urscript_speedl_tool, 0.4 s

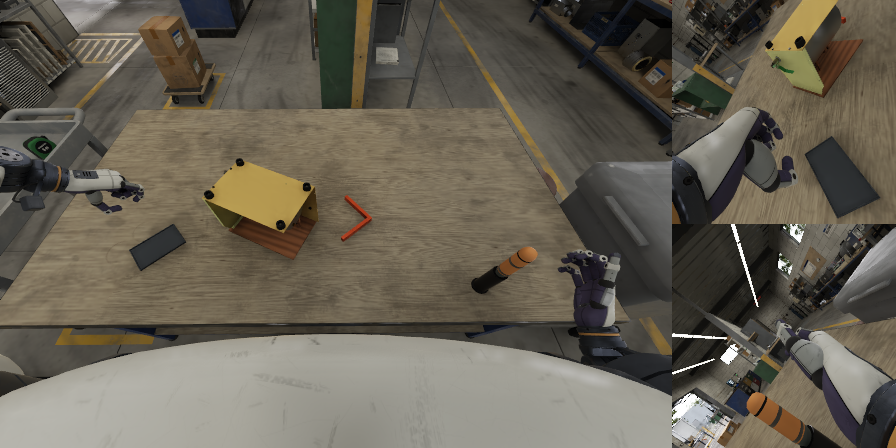R 498 496 213, -60 -11 79, 80 -13 59, 0, tips 64 96 79, 23 80 105, 5 84 111, -13 78 105, -32 68 91. L -572 542 400, 0 100 0, -77 0 -64, 17, tips 17 -25 107, 17 -70 108, 6 -43 74, -10 -40 66, -22 -39 60. Base. Head 0 58. Camera 714, 0 85 53, 100 0 0

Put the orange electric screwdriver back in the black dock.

halt
